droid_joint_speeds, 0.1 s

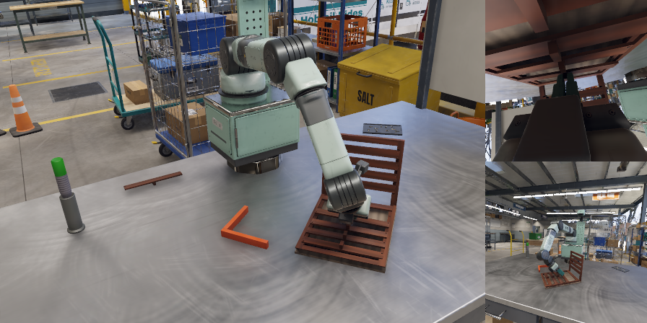R joints 10 75 6 68 24 74 30, 481 19 45, -46 54 -71, -78 -63 3, 7. Camera 1164 -625 656, -80 40 -44, 47 88 -6

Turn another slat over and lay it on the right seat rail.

[0.03, 0.00, 0.02, 0.04, 0.01, -0.06, -0.07, 0.96]
